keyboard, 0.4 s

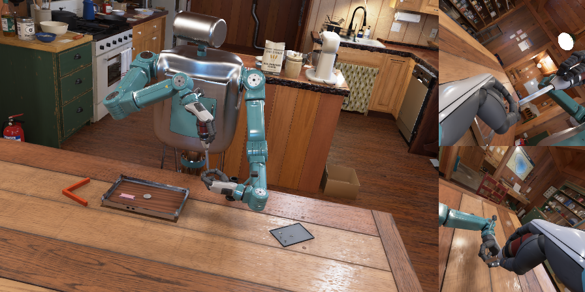R 21 592 1261, 15 99 -9, 63 -16 -76, 26, tips 16 25 124, 24 66 125, 6 66 124. L 40 719 1252, -57 -21 80, 82 -11 56, 0, tips 19 -39 106, 19 -51 107, 7 -45 63. Base. Camera 911, 5 44 90, 99 -12 0

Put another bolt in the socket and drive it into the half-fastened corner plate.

R> x15 L> a1 r1 w1
